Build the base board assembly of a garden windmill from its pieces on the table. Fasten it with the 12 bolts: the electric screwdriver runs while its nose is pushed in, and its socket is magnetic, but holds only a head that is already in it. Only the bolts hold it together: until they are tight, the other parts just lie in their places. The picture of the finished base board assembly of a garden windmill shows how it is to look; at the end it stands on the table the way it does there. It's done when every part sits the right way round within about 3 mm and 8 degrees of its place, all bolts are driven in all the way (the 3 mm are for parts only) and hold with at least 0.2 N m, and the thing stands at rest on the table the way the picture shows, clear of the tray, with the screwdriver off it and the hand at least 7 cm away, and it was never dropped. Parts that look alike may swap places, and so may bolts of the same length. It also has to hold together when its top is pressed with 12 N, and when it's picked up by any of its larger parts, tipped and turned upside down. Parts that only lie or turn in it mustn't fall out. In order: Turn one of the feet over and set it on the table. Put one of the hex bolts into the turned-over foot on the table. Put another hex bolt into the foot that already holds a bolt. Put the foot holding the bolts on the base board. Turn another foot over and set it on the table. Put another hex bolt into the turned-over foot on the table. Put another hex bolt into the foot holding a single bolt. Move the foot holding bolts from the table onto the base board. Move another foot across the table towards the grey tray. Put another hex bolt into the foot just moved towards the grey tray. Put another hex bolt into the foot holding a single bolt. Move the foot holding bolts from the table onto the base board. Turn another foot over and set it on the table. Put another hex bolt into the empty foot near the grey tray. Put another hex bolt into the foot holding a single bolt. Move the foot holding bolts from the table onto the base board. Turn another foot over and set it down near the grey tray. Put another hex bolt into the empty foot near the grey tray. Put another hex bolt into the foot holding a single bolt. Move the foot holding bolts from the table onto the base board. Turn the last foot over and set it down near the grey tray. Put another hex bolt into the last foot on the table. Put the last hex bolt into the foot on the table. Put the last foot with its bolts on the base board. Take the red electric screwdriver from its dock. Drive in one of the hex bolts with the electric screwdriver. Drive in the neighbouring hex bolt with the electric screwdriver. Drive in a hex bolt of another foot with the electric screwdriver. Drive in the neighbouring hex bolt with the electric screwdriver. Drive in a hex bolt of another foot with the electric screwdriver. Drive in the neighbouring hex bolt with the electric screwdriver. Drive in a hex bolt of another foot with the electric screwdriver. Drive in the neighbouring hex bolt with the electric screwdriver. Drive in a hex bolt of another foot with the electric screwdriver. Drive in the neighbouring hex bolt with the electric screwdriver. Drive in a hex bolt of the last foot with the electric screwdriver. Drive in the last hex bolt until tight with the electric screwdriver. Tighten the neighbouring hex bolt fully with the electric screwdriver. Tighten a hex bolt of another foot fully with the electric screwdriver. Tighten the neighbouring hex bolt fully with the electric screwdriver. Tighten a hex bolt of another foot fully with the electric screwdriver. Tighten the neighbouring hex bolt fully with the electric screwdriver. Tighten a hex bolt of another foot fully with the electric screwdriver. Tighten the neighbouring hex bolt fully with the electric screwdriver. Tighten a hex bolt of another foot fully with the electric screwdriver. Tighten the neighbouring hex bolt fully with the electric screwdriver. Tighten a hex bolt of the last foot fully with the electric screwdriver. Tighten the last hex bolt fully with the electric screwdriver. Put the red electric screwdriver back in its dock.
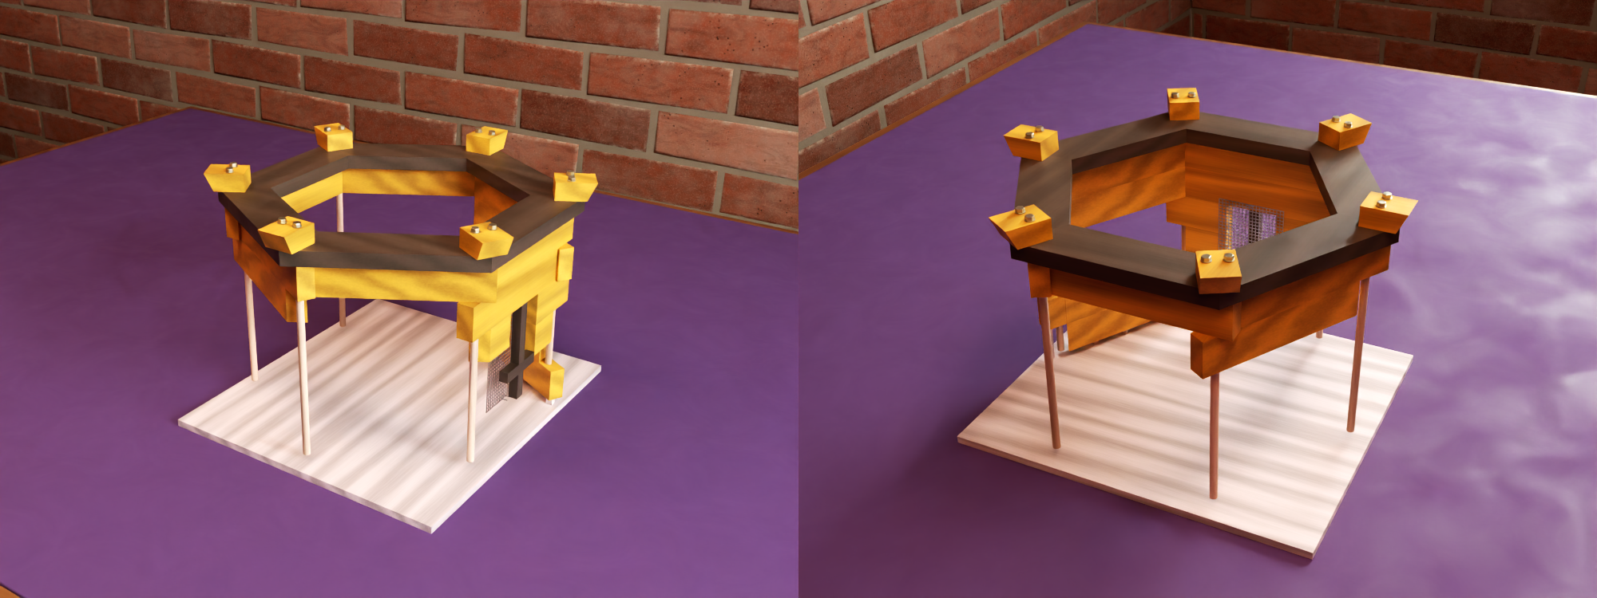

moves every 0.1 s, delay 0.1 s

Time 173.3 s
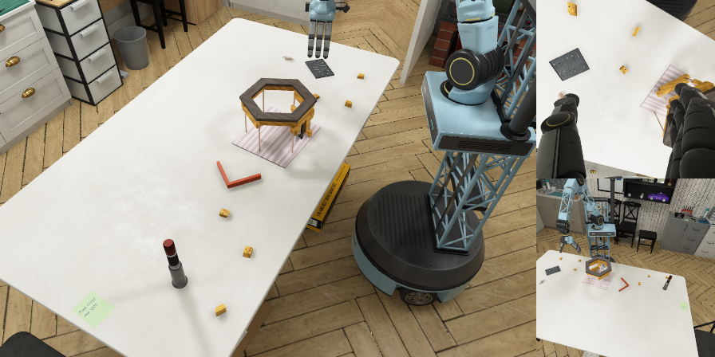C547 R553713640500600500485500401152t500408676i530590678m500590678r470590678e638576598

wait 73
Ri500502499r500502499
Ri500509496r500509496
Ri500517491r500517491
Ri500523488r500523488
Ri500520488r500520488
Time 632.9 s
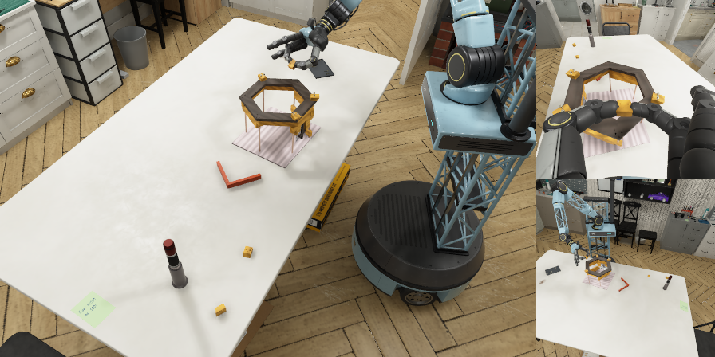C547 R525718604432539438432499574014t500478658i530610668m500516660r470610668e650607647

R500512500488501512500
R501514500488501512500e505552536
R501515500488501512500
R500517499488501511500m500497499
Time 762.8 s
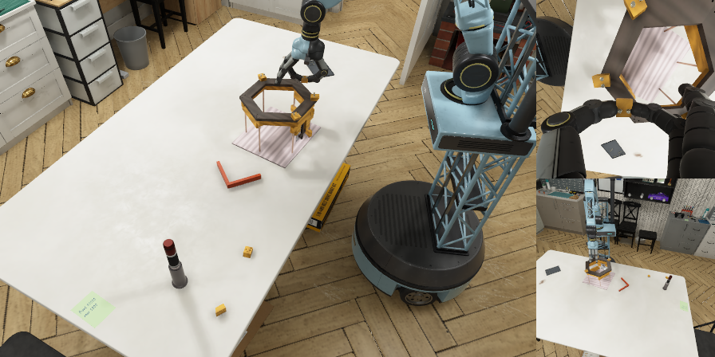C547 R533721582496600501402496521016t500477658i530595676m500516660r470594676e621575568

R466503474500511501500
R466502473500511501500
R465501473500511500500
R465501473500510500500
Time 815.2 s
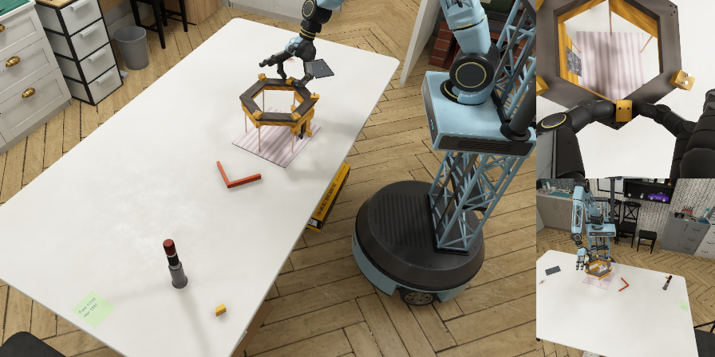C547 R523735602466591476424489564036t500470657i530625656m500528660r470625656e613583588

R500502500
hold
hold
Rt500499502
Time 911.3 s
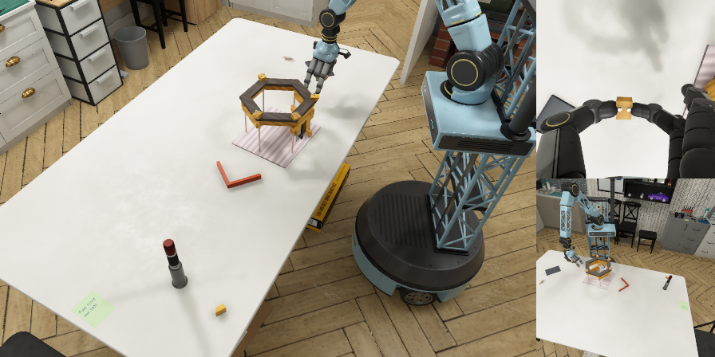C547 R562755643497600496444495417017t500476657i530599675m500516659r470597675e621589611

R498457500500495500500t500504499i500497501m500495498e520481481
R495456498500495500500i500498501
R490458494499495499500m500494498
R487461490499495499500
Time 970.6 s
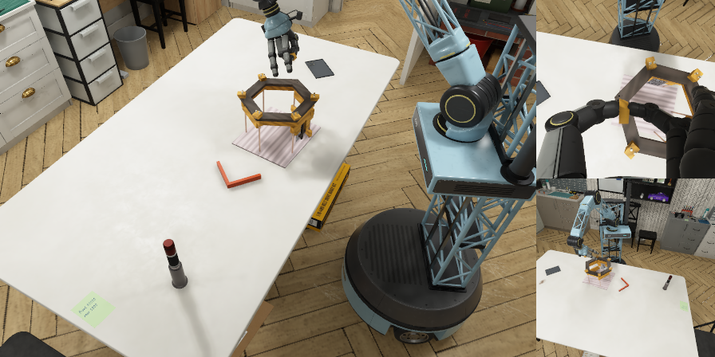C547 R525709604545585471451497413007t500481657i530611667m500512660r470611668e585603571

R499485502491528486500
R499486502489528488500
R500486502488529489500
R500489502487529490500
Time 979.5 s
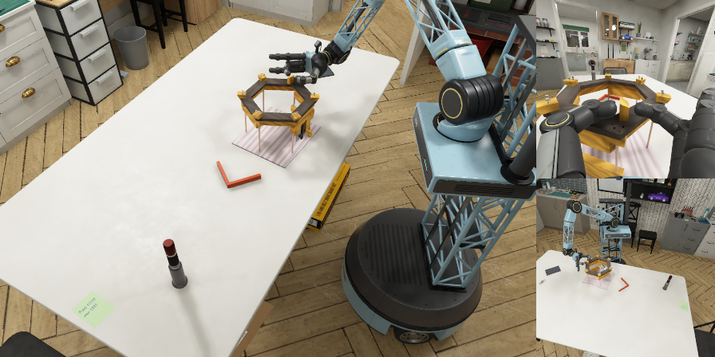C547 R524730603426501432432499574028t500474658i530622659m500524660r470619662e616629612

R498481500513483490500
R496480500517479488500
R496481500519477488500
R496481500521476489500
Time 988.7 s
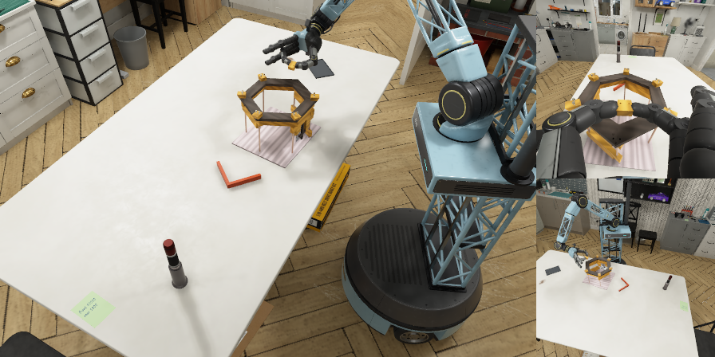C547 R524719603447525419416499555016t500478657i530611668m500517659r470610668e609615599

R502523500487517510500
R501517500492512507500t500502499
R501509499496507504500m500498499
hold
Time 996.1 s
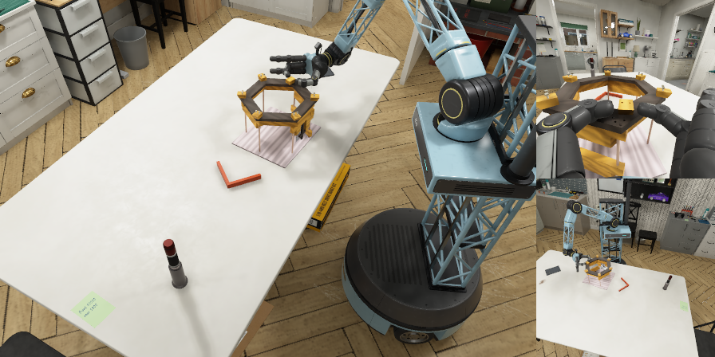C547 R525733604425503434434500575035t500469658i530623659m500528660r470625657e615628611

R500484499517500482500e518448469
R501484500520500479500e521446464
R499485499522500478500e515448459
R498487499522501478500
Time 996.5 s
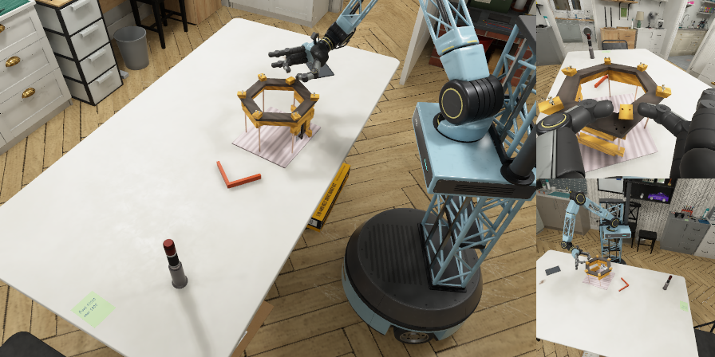C547 R525728603429534438434499575036t500469658i530623659m500528660r470625657e620609599

R498488499521501479500
R497489498521500479500
R496491498521500479500e487469449
R497495498520501479500e492477460
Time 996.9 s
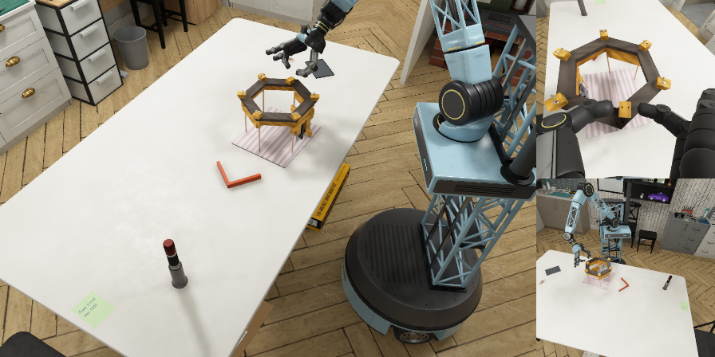C547 R525724603445570454434498575036t500469658i530623659m500528660r470625657e617591578

R497501499519501480500e490485469
R496505498518501482500e486490473
R496507497517500483500e482494476
R497507497516500483500e480497479
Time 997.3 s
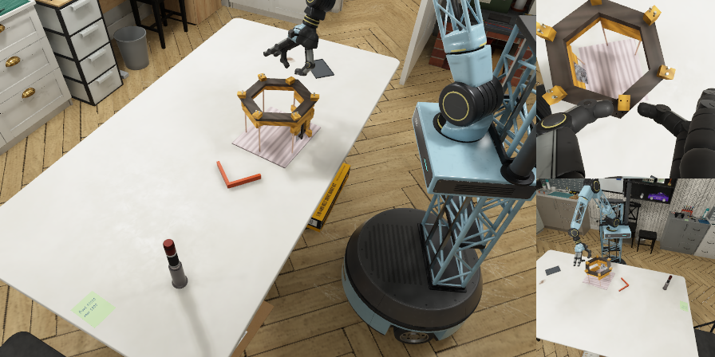C547 R524724604467591476435496576036t500469658i530623659m500529660r470625657e613584565

R497508497515501484500e479500481
R497509497514501485500
R498510498513501486500
R498508498509500490500
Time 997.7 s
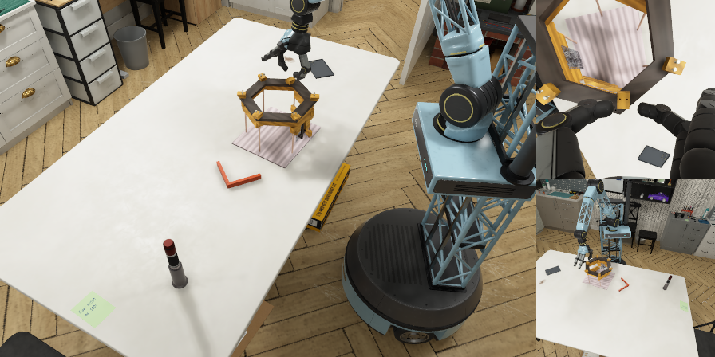C547 R523727603488599496435495576036t500469658i530623659m500529660r470625657e605584557

hold
R502501501502500498500
hold
hold
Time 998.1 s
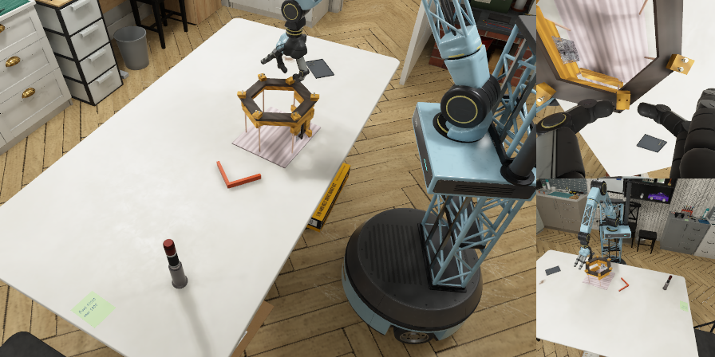C547 R523729603496600504434494575036t500469658i530623659m500529660r470625657e599584552

hold
hold
hold
hold
hold
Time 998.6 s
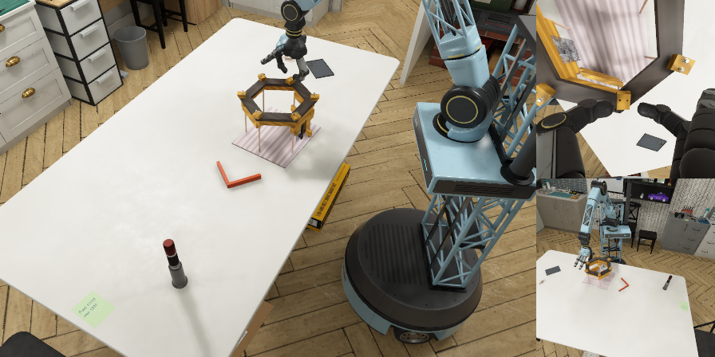C547 R523729603497600504434494575036t500469658i530623659m500529660r470625657e599584552

hold
R500502499
R500506499
R500510500e498504507
R500511501
R501509501
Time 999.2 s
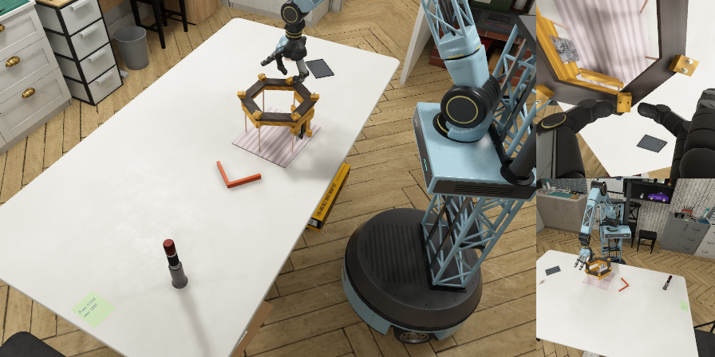C547 R523731603497600504434495575036t500469658i530623659m500529660r470625657e598585553

R500507499500501500500
R500505499
R500505500
R500504500
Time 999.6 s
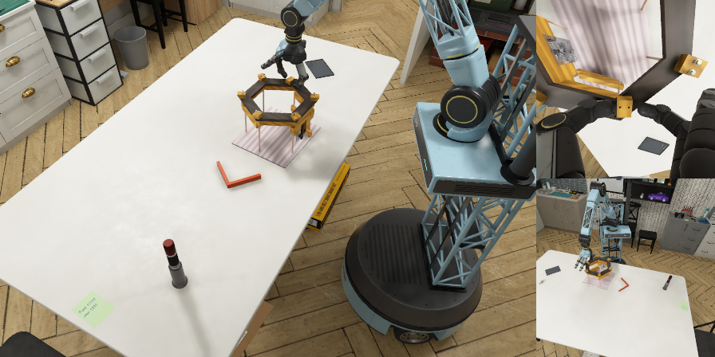C547 R523735603497600504435495576036t500469658i530623659m500529660r470625657e597587555

R500503500
hold
R500501500
hold
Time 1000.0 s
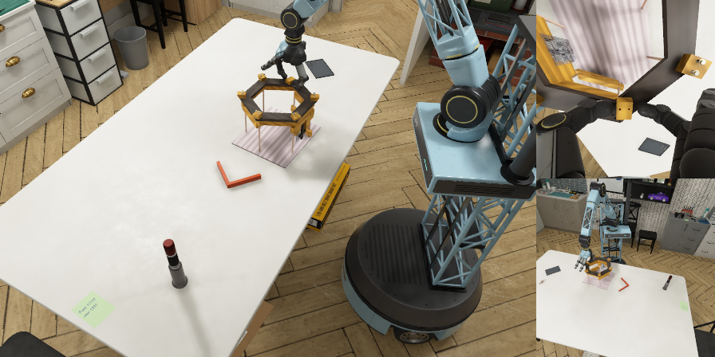C547 R523736603497600504435495576036t500469658i530623659m500529660r470625657e596587555

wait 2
Rt500502500i500502498m500499500
Rt500505500m500495500
hold
Rt500504500m500495500
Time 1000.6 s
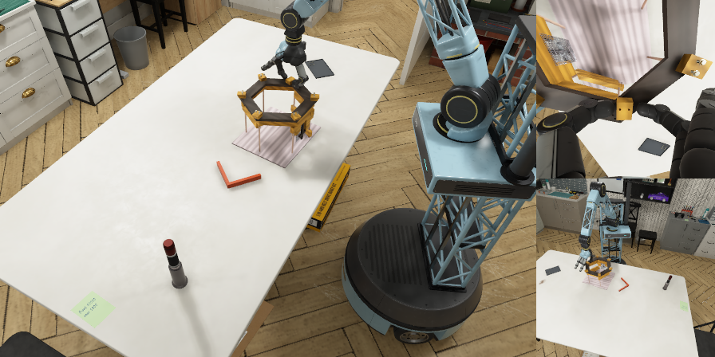C547 R523736603497600504435495576031t500472658i530622660m500526660r470625657e596587555

Rt500503500m500495500
Rm500495500
Rt500503500m500495500
Rt500503500m500495500
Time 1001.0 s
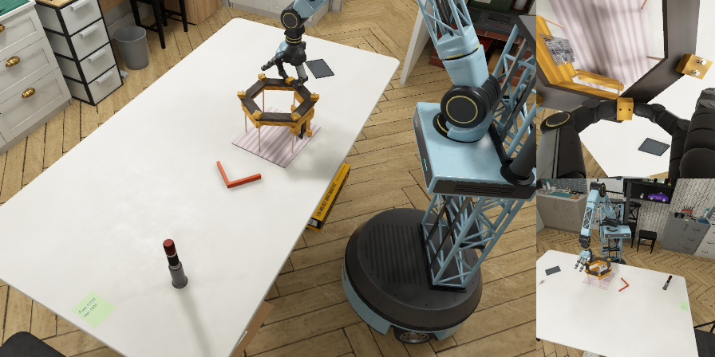C547 R523736603497600504435495576021t500475658i530621660m500520660r470625657e596587555

Rt500504500m500495500
Rt500504500m500498500
Rt500499500m500498499
Rt500501499i500501499m500496498r500496504
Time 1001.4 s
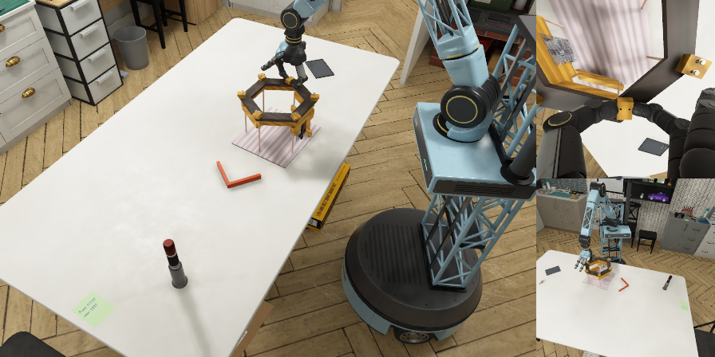C547 R523736603497600504435495576017t500478658i530621660m500519661r470625657e596587555

Ri500498501r500493506
Ri500497502r500493506
Ri500498501
Ri500501499r500496503
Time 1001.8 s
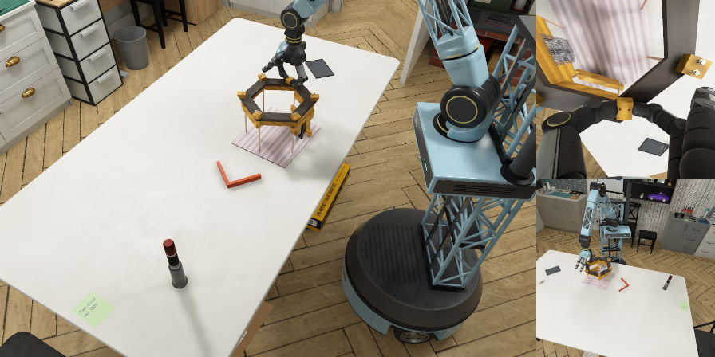C547 R523736603497600504435495576016t500477657i530614666m500517660r470618663e596587555

hold
Ri500504497r500497502
R500500500r500497502
R501495501r500496502
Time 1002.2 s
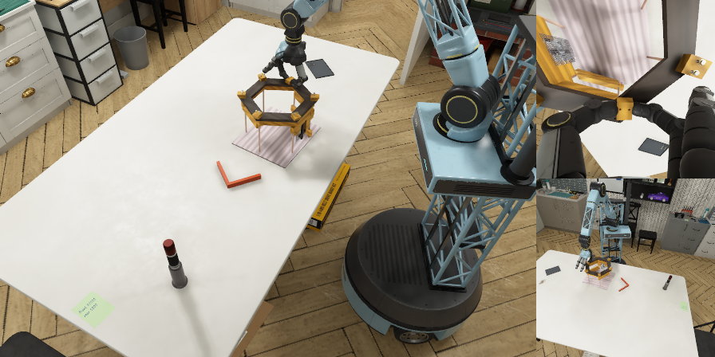C547 R523736603497600504435495576017t500477657i530614666m500517660r470614665e596587555

R503489502r500496502
R511489510500504500500
R521494521500510500500
R531502531500518500500
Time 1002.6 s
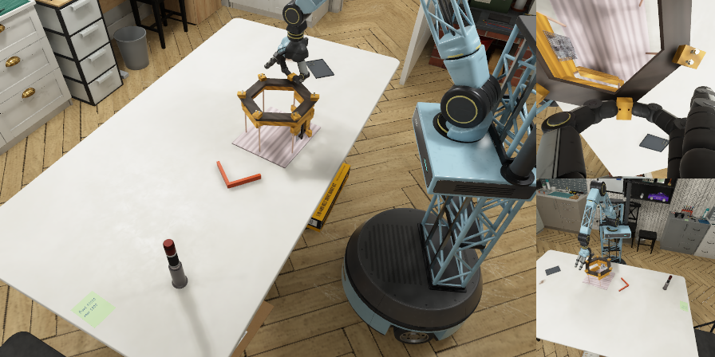C547 R526732606497600505438495578016t500477657i530615666m500517660r470610667e598586554

R538508536500526500500
R537513535500531500500
R533517533500532500500
R529520530500533500500
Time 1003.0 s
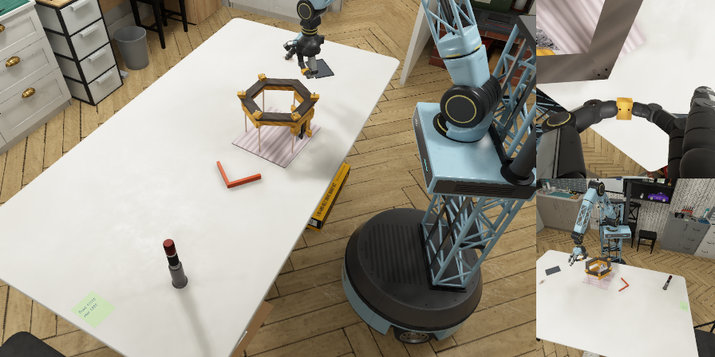C547 R541736620499600505472495596016t500477657i530615666m500517660r470610668e601586557

R527522526501533499500
R524528522501533499500
R519533519501533500500
R515539516500532500500
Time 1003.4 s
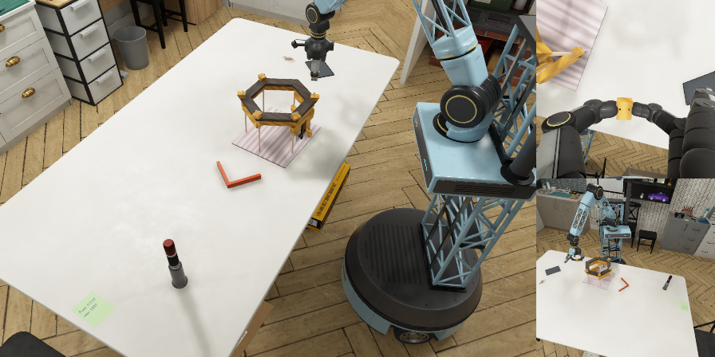C547 R553749631502600505527495596016t500477658i530615666m500517660r470610668e594593564

R511543512501532499500
R508546508501531499500
R505546504501529500500e475530515
R503540502501523500500
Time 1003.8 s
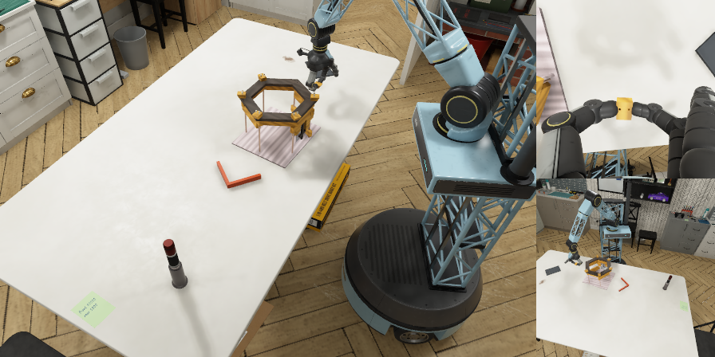C547 R556765635504600503562495578016t500477658i530615666m500517660r470610667e585602569

R502532501501516500500
R500524500500510500500
R501518500500507500500
R501514500501504500500
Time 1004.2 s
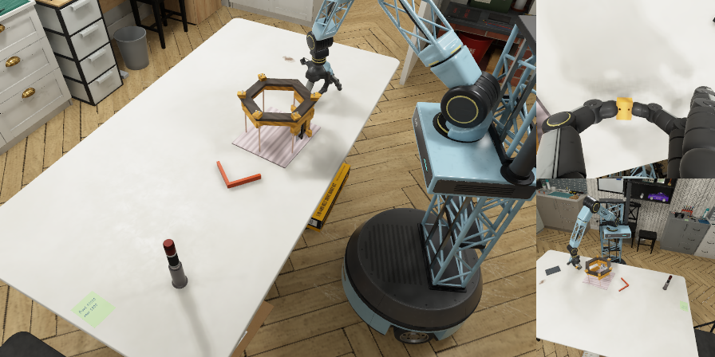C547 R557778635505600502578494562016t500477658i530615666m500517660r470610667e578612574

R500510500
R500507500
R500505500
R499504500
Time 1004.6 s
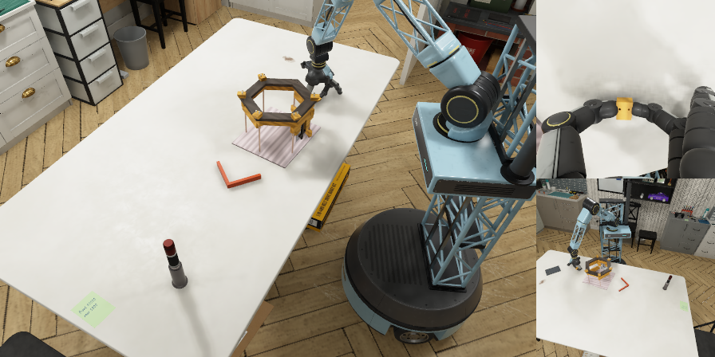C547 R557782636506600503580494560016t500477658i530615666m500517660r470610667e576616575

R499503499
R500502500
hold
hold
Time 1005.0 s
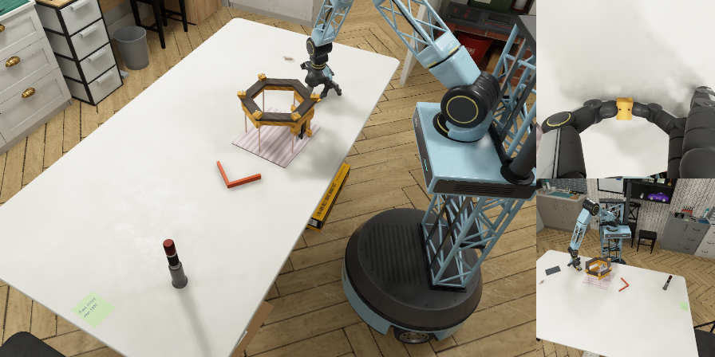C547 R557784635506600503580494560016t500477657i530615666m500517660r470610667e575617576

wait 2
Ri500501499m500498499
Rt500501500i500501500m500499500
Rt500499500m500501500
Ri500501499
Rt500498500i500500501m500502500
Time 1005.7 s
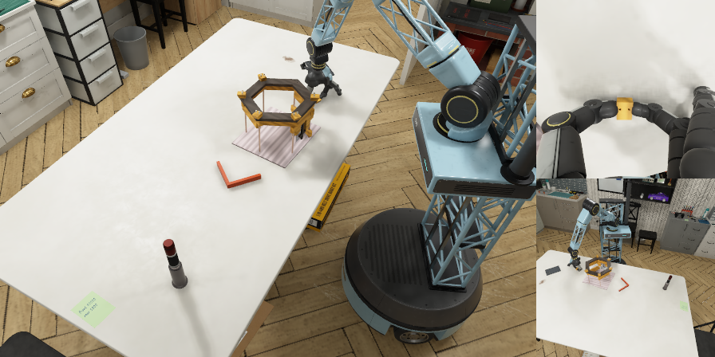C547 R557784635505600503580494560017t500477657i530614666m500517660r470610667e576617576

Rt500498500i500501500m500502500
Rt500494500m500505500
Rt500490501i500505496m500509500r500506496
Rt500490501i500507494r500510493
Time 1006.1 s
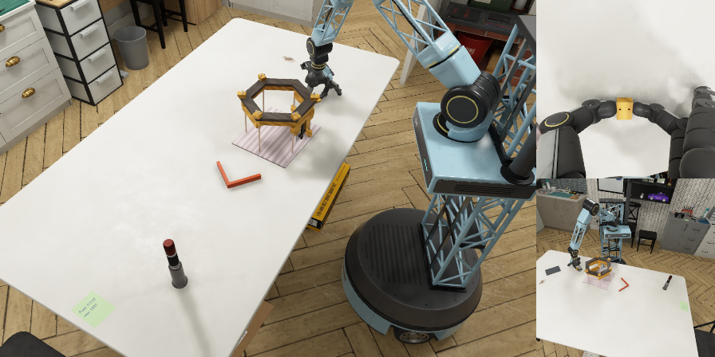C547 R557784635505600503580494560024t500474657i530615666m500521660r470610667e575617576

Rt500491501i500508493r500510493
Rr500508494
Rt500496501i500504496r500506496
hold
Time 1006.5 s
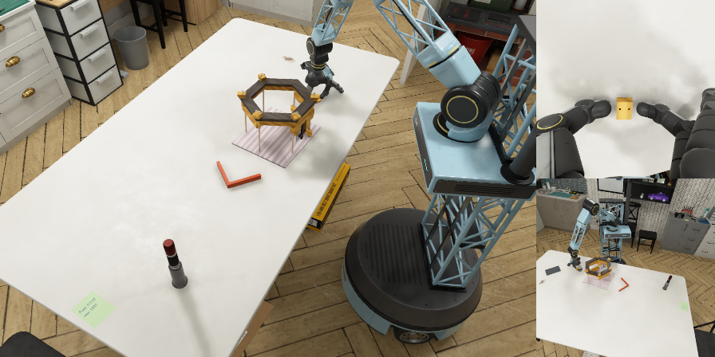C547 R557783636505600503580494560039t500465657i530623658m500527660r470623659e576617576

Rt500499501
Ri500501499
Rt500501502r500501499
Rt500502502
Rr500502498
Rt500502501
Rt500502500
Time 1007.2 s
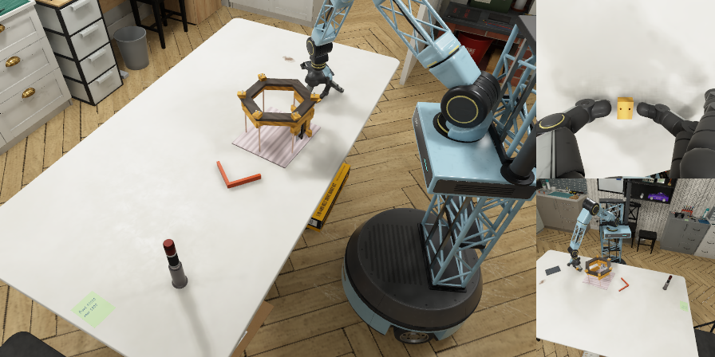C547 R557783635505600503580494560038t500466659i530624657m500527660r470623659e576616576

Rt500502500
Rt500502500r500503497
Rt500502500
Rt500502500
Rt500502500
hold
hold
hold
hold
hold
hold
hold
Rt500499500
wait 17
R500497501
R499490502
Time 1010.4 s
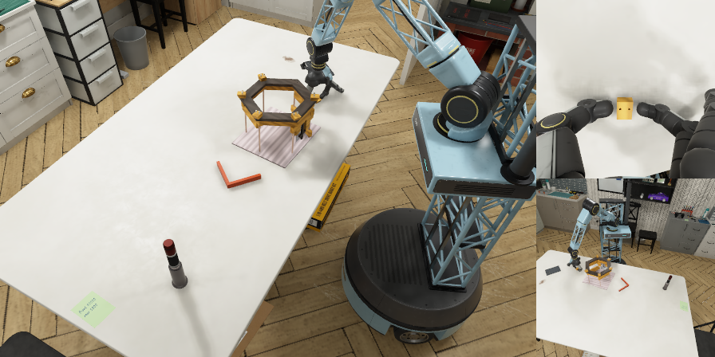C547 R557783635505600503580494560035t500469658i530624657m500527660r470622659e576617576

R498486507500497500500t500504500m500496499r500502498
R496486513500492500500t500508500m500493500
R496489520499484500500t500511500m500490500
R495491524499475500500t500511500m500495500
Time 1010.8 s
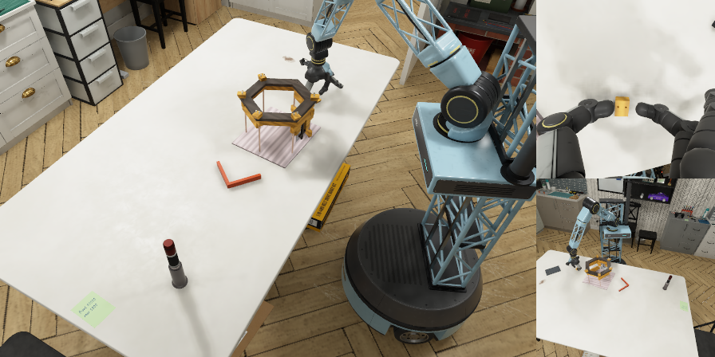C547 R556778639505600503575494566027t500473658i530624657m500523660r470622660e578614577

R495493526500469500500t500508500m500495500
R494495525500468501500t500497499i500500501m500498499
R495496524500468501500t500497499i500496503m500495499r500500499
R496496523500468501500t500498499i500494505m500495499r500498501e521504522
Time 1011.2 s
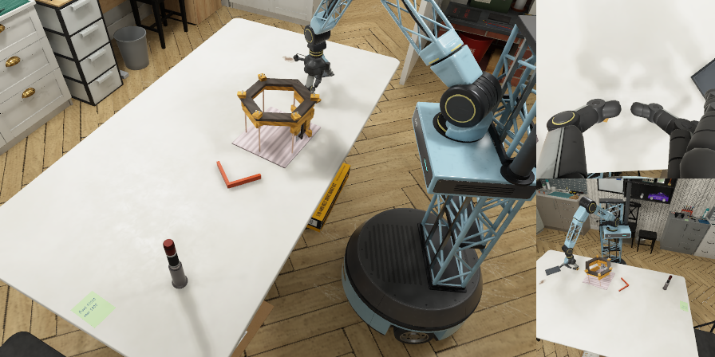C547 R554776649504600504544495590014t500481658i530625657m500518660r470621660e584615582

R496497521500467500500i500493506m500496499r500498502
R496498520500467500500i500495504m500497499r500499500
R496499519500468501500t500502500i500494505
R496499518500468501500i500493505r500501499
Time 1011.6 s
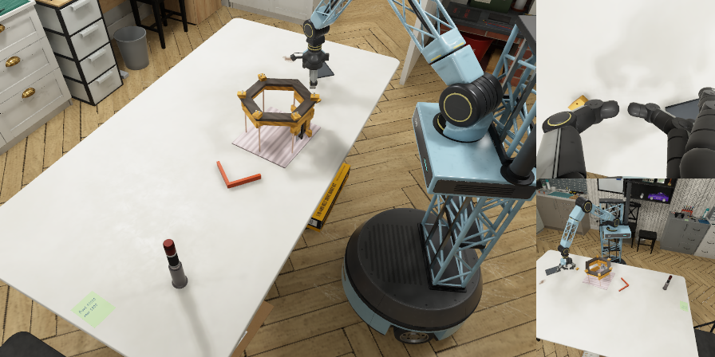C547 R552774658501600505497495600012t500478657i530618663m500513659r470616665e591617591

R496498517500468500500
R495498517500468500500t500502500
R496499518500468501500
R497499518499467501500t500503500i500513490m500503501r500509493e523512522
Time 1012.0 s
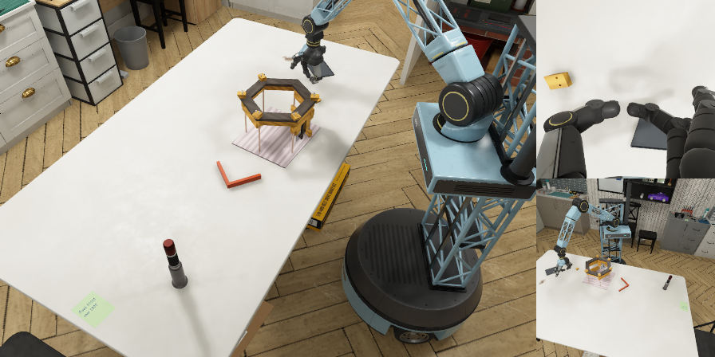C547 R550774665499600505452495587009t500480657i530611667m500512659r470613667e599621598

R497498517499467500500
R498498517500468500500i500511491
R498498516500468500500m500501501r500505496
R498499517500468500500r500504496
